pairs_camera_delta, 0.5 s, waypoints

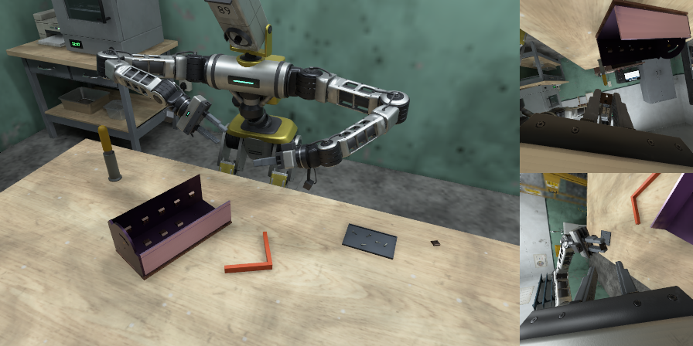R -122 -115 1135, 79 61 -3, -56 74 38, 34. L 0 -31 1116, -91 11 40, -38 12 -92, 21. Base. Camera 824, 1 -82 -58

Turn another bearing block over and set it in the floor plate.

R: position x=+0 y=-1 z=+0 grip=+1 | L: position x=-74 y=-51 z=+13 rotation rx=+8.7 ry=-2.7 rz=+9.1 grip=-21 | base forward=+0 left=+0 turn_left=+0.0
